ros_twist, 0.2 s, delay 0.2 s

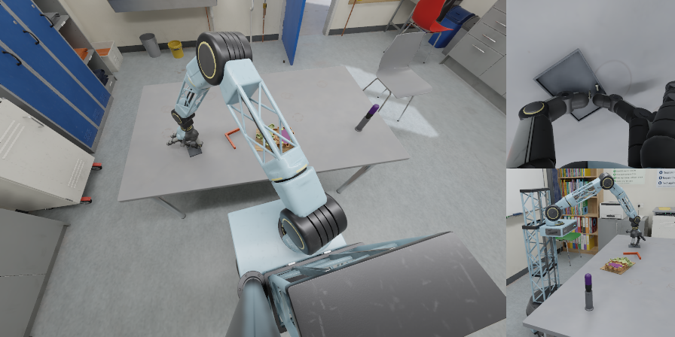R 729 394 10, 8 17 -98, 41 89 19, 5, tips 0 -15 157, 30 125 157, 0 13 160, -30 124 158. Base. Camera 3 186 883, 47 -13 -88, -26 -96 0

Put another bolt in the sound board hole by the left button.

twist: {linear: {x: 0.000, y: 0.002, z: 0.003}, angular: {x: 0.00, y: 0.00, z: 0.00}}
gripper: {position: 0.006}
thumb: {thumb_x: 0.000, thumb_y: -0.004, thumb_z: 0.010}
index: {index_x: 0.000, index_y: 0.000, index_z: 0.000}
middle: {middle_x: 0.000, middle_y: 0.000, middle_z: 0.000}
ring: {ring_x: 0.000, ring_y: 0.000, ring_z: 0.000}
cmd_vel: {linear: {x: 0.000, y: 0.000}, angular: {z: 0.00}}
